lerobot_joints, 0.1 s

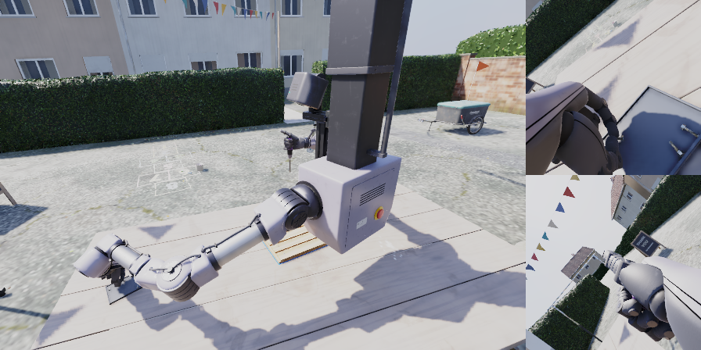R joints 41 32 97 110 -69 47, 570 -195 350, -30 95 5, 95 29 7, 0, tips 65 96 80, 21 35 64, 5 31 58, -11 29 54, -27 37 67. L joints 10 70 66 91 -62 -40, 442 708 18, 0 0 -100, -98 21 0, 0, tips 16 -41 107, 21 -52 109, 5 -45 65, -12 -42 58, -28 -39 53. Torso joints 288. Base. Camera -426 608 734, 76 -50 -41, -56 -82 -5
{"right_j1.pos": 41.0, "right_j2.pos": 31.5, "right_j3.pos": 97.4, "right_j4.pos": 109.6, "right_j5.pos": -69.1, "right_j6.pos": 47.3, "right_grip.pos": 0, "right_thumb_x.pos": 65.0, "right_thumb_y.pos": 95.5, "right_thumb_z.pos": 79.8, "right_index_x.pos": 21.0, "right_index_y.pos": 34.6, "right_index_z.pos": 63.7, "right_middle_x.pos": 5.0, "right_middle_y.pos": 31.4, "right_middle_z.pos": 58.4, "right_ring_x.pos": -10.6, "right_ring_y.pos": 29.4, "right_ring_z.pos": 54.1, "right_little_x.pos": -26.8, "right_little_y.pos": 37.1, "right_little_z.pos": 67.0, "left_j1.pos": 10.1, "left_j2.pos": 70.2, "left_j3.pos": 65.9, "left_j4.pos": 91.0, "left_j5.pos": -61.7, "left_j6.pos": -40.5, "left_grip.pos": 0, "left_thumb_x.pos": 15.5, "left_thumb_y.pos": -41.0, "left_thumb_z.pos": 107.3, "left_index_x.pos": 21.3, "left_index_y.pos": -51.9, "left_index_z.pos": 108.7, "left_middle_x.pos": 5.0, "left_middle_y.pos": -44.5, "left_middle_z.pos": 65.1, "left_ring_x.pos": -11.6, "left_ring_y.pos": -41.8, "left_ring_z.pos": 58.0, "left_little_x.pos": -27.5, "left_little_y.pos": -39.3, "left_little_z.pos": 52.6, "t1.pos": 288.2, "forward.pos": 0.0, "left.pos": 0.0, "turn_left.pos": 0.0}

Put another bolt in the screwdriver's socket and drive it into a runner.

{"right_j1.pos": 41.1, "right_j2.pos": 31.5, "right_j3.pos": 97.4, "right_j4.pos": 109.4, "right_j5.pos": -69.4, "right_j6.pos": 47.3, "right_grip.pos": 0, "right_thumb_x.pos": 64.4, "right_thumb_y.pos": 95.8, "right_thumb_z.pos": 79.9, "right_index_x.pos": 21.0, "right_index_y.pos": 37.1, "right_index_z.pos": 61.0, "right_middle_x.pos": 5.0, "right_middle_y.pos": 35.7, "right_middle_z.pos": 56.4, "right_ring_x.pos": -10.6, "right_ring_y.pos": 30.5, "right_ring_z.pos": 52.1, "right_little_x.pos": -26.9, "right_little_y.pos": 37.5, "right_little_z.pos": 65.5, "left_j1.pos": 9.1, "left_j2.pos": 72.1, "left_j3.pos": 67.2, "left_j4.pos": 92.5, "left_j5.pos": -61.6, "left_j6.pos": -39.3, "left_grip.pos": 0, "left_thumb_x.pos": 16.6, "left_thumb_y.pos": -44.1, "left_thumb_z.pos": 106.1, "left_index_x.pos": 21.3, "left_index_y.pos": -48.5, "left_index_z.pos": 106.7, "left_middle_x.pos": 5.0, "left_middle_y.pos": -44.5, "left_middle_z.pos": 64.9, "left_ring_x.pos": -11.6, "left_ring_y.pos": -42.8, "left_ring_z.pos": 57.2, "left_little_x.pos": -27.5, "left_little_y.pos": -39.6, "left_little_z.pos": 53.3, "t1.pos": 288.3, "forward.pos": 0.2, "left.pos": -0.1, "turn_left.pos": 0.0}
